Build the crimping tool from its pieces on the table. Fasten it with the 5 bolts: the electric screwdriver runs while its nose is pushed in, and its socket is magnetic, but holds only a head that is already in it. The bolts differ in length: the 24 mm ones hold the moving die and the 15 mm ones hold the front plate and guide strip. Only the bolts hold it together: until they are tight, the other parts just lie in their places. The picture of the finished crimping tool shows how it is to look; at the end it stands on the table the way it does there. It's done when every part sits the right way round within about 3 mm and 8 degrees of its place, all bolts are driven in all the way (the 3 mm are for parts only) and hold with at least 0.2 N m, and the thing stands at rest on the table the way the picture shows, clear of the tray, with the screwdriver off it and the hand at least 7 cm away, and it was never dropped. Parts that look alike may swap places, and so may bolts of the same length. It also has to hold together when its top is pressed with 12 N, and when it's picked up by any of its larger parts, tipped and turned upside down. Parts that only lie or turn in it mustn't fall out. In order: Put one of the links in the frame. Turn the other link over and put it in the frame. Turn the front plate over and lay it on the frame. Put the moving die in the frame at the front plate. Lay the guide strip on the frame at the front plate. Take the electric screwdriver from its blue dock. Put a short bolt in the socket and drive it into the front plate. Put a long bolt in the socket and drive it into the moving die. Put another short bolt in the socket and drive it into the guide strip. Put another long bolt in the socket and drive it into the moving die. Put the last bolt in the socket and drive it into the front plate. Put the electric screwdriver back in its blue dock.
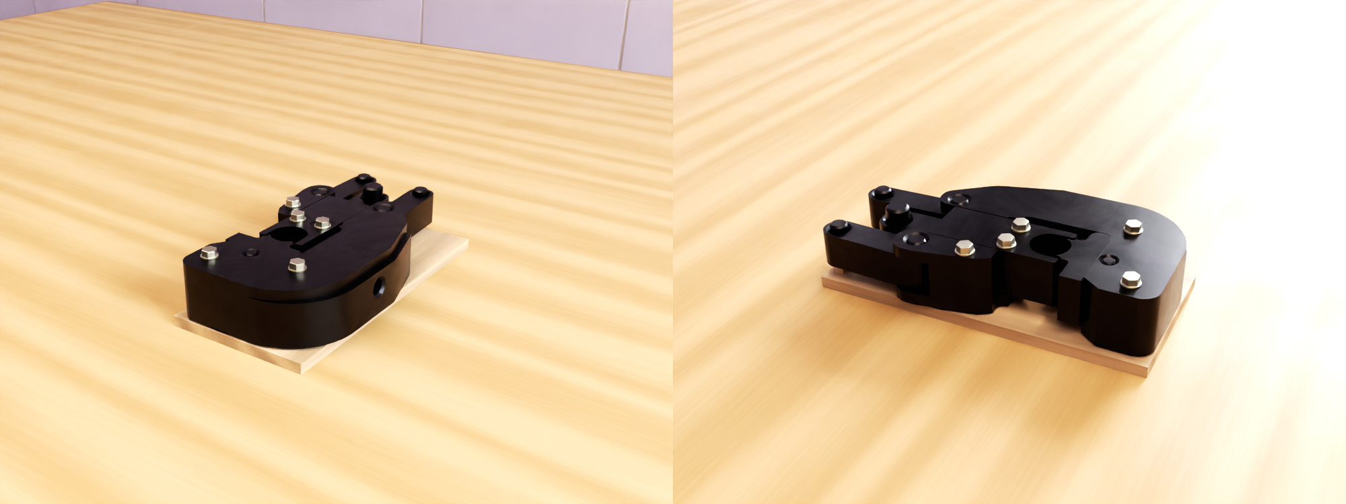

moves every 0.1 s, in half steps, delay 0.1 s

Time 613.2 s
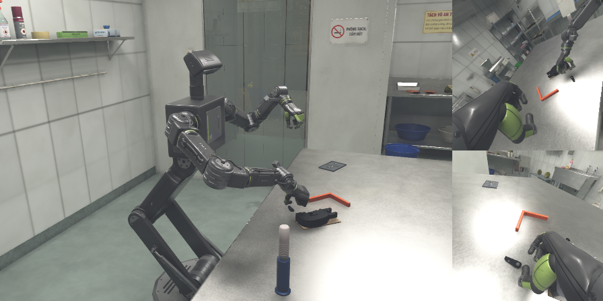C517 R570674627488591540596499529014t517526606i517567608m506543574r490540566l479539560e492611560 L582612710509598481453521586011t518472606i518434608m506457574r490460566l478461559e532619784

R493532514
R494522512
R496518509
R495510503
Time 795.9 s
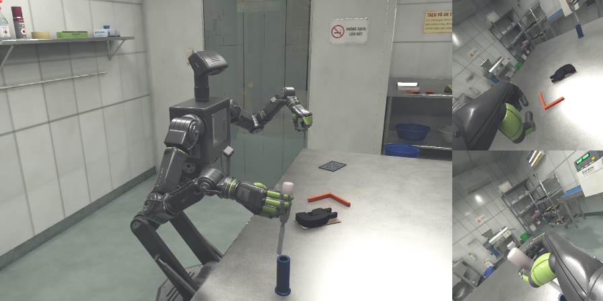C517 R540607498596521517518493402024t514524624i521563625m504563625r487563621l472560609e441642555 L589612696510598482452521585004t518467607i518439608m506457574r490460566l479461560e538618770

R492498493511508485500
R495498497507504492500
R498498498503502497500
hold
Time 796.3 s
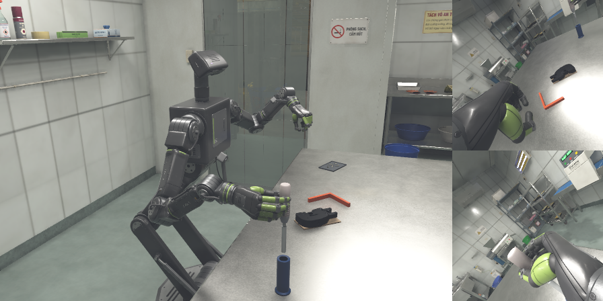C517 R539607496599511513513499401024t514524624i521563625m504563625r487563621l472560609e443645558 L589612696510598482452521585004t518467607i518439608m506457574r490460566l479461560e538618770

Rt503534487
hold
hold
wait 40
R500502502
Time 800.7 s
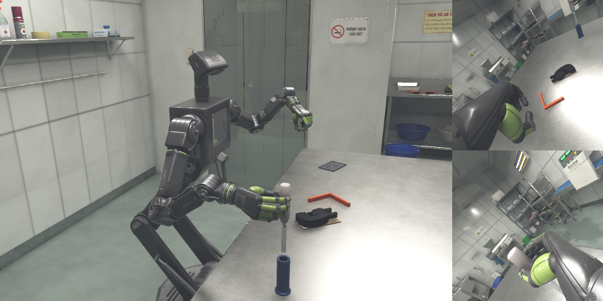C517 R539607496599511513513499401024t515524624i521563625m504563625r487563621l472560609e443645558 L589612696510598482452521585004t518467607i518439608m506457574r490460566l479461560e538618770

R500506500
R500510498
R498510498
R498508500
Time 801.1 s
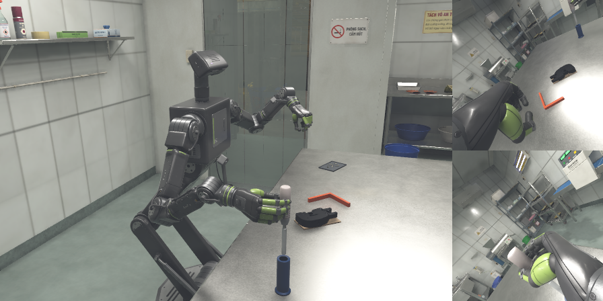C517 R540609495599511513513499401024t515524624i521563625m504563625r487563621l472560609e442645559 L589612696510598482452521585004t518467607i518439608m506457574r490460566l479461560e538618770

R500508500
R500508500
R498508500t502534488
R498508502
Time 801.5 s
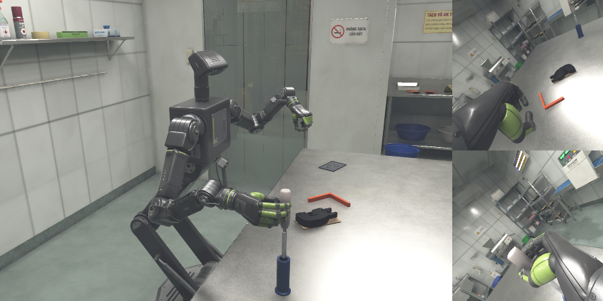C517 R540612495599511513513499401024t515524624i521563625m504563625r487563621l472560609e442646560 L589612696510598482452521585004t518467607i518439608m506457574r490460566l479461560e538618770

R498508502500500502500
R500510500
R500508500500500500500
R500508500
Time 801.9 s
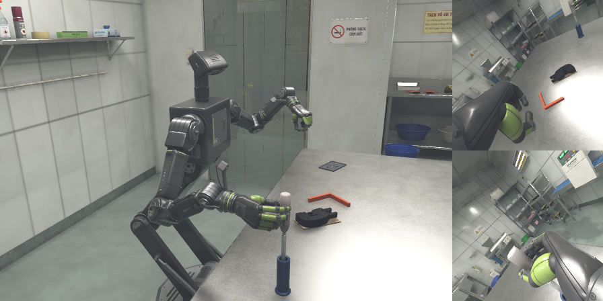C517 R540614495598511513513499401024t515524624i521563625m504563625r487563621l472560609e442647561 L589612696510598482452521585004t518467607i518439608m506457574r490460566l479461560e538618770

R498508502t503534488
R498506502
hold
hold
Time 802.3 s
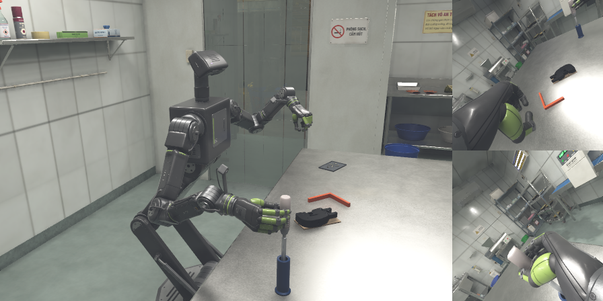C517 R540616495599511513513499401024t515524624i521563625m504563625r487563621l472560609e441647561 L589612696510598482452521585004t518467607i518439608m506457574r490460566l479461560e538618770

hold
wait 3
R498510500r500495498
R498526502
R498542502
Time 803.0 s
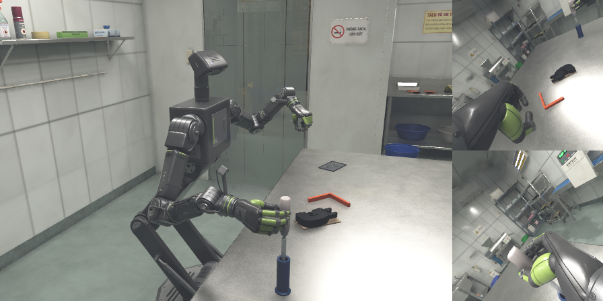C517 R540619495598511513513499401024t515524624i521563625m504563625r487562621l472560609e441648562 L589612696510598482452521585004t518467607i518439608m506457574r490460566l479461560e538618770

R498550500
R498552500
R498546502
R500536502t502534488
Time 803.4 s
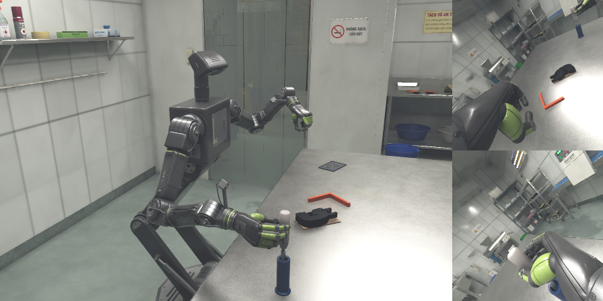C517 R539630496598511513513499401024t515524624i521563625m504563625r487562621l472560609e439649566 L589612696510598482452521585004t518467607i518439608m506457574r490460566l479461560e538618770

R500528500e490500502
R500524500
R498522500
R498514502
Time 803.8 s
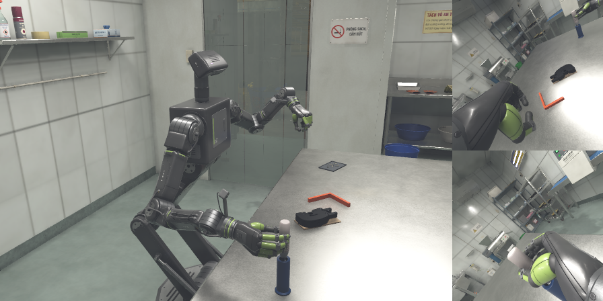C517 R540636495598511513513499401024t515524624i521563625m504563625r487562621l472560609e438650566 L589612696510598482452521585004t518467607i518439608m506457574r490460566l479461560e538618770

hold
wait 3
Rr501496499
R498498500
R498502500
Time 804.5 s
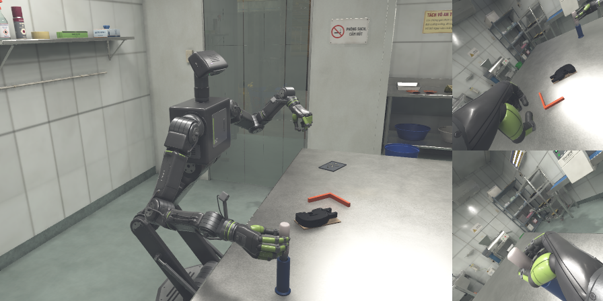C517 R540637496598511513513499401024t515524624i521563625m504563625r487562621l472560609e437650567 L589612696510598482452521585004t518467607i518439608m506457574r490460566l479461560e538618770

R500506500
R500508500r500495498
R500506500
R500506502
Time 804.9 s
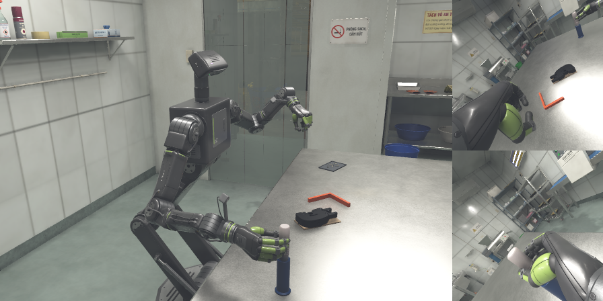C517 R540639495598511513513499401024t515524624i521563625m504563625r487562621l472560609e437650567 L589612696510598482452521585004t518467607i518439608m506457574r490460566l479461560e538618770

R500508502r500496499
R498510500t501534488
R500496500
hold
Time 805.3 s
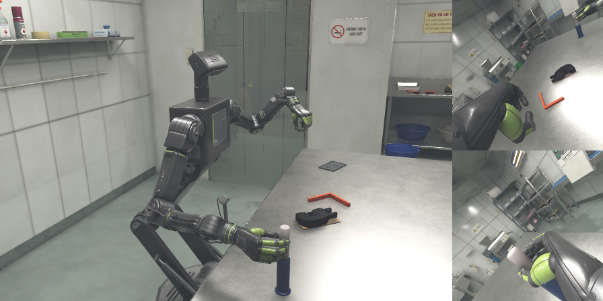C517 R540639495599511513513499401023t516524624i521563625m504563625r487562621l472560609e437650567 L589612696510598482452521585004t518467607i518439608m506457574r490460566l479461560e538618770

R500498500
hold
hold
hold
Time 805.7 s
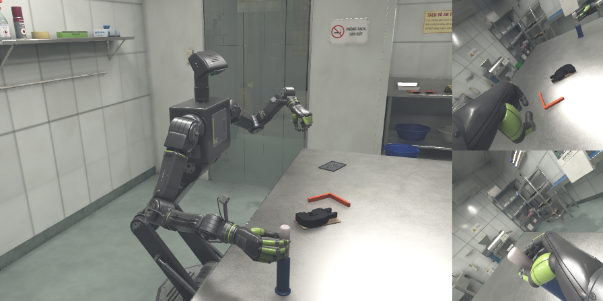C517 R540639495598511513513499401024t515524624i521563625m504563625r487562621l472560609e437650567 L589612696510598482452521585004t518467607i518439608m506457574r490460566l479461560e538618770

hold
Rr501495498
hold
hold
Rr501496499
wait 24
Rt500534487
hold
hold
hold
hold
hold
hold
hold
hold
hold
hold
hold
Rt500526492i500485495m500493497r500497499
Rt500509498i500495498m500498499r500499500
Rt500499500i500501500m500501500r500501500l500501500
Rt500497500i499503500m500503500r500503500l500504500
Rt500496500i500505500m500505500r500505500l500506500
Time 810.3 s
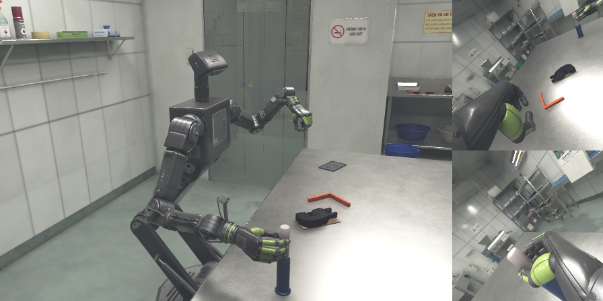C517 R540639495598511513513499401027t515522625i521564625m504564625r487563621l472561609e437650567 L589612696510598482452521585004t518467607i518439608m506457574r490460566l479461560e538618770

Rt500487499i500518499m500516500r500516500l499517501
Rt500481500i500525500m500520501r500521501l499525500
Rt500485500i500520500m500519501
Rt500493500i500509500m500511500r500512500l502511499
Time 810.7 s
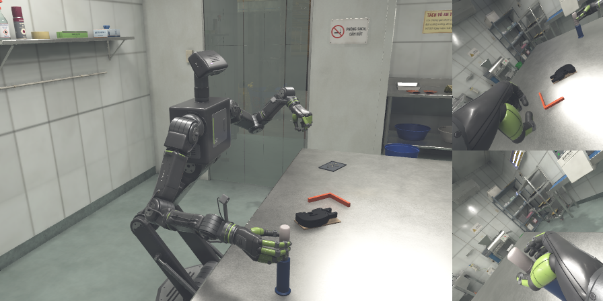C517 R540639495598511513513499401061t515507624i521585626m504582626r487581622l471583610e437650567 L589612696510598482452521585004t518467607i518439608m506457574r490460566l479461560e538618770

Rl502504499
Rl501503499
hold
R496498501
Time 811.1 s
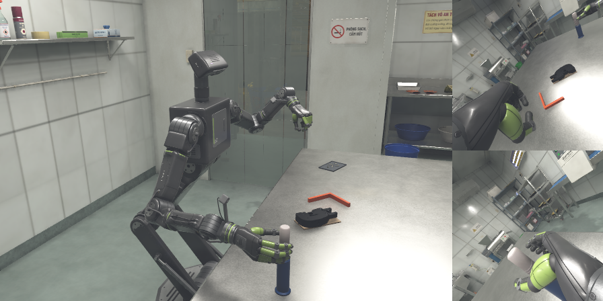C517 R540639495598511513513499401070t515504624i521589625m504589625r487589622l473590609e437650567 L589612696510598482452521585004t518467607i518439608m506457574r490460566l479461560e538618770

R484496500
R465494498
R445494494
R433492492
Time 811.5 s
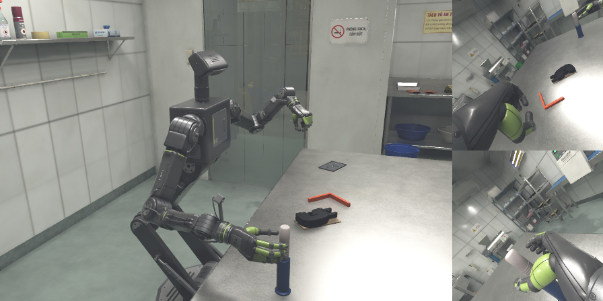C517 R533638495599511513513499401070t515504624i521589625m504589625r487589622l473590609e432649568 L589612696510598482452521585004t518467607i518439608m506457574r490460566l479461560e538618770

R437492494
R452494496
R475496499
hold
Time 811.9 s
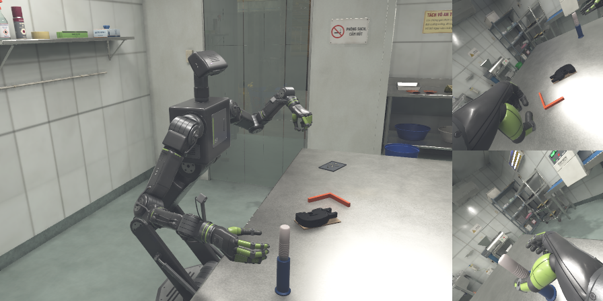C517 R523637494599511513513499401070t515504624i521589625m504589625r487589622l473590609e427647570 L589612696510598482452521585004t518467607i518439608m506457574r490460566l479461560e538618770

hold
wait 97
Rt501501500i500501500
Rt520506501i500511498m500505501r500502500
Rt545533494i502530491m500520501r499513499l498505498
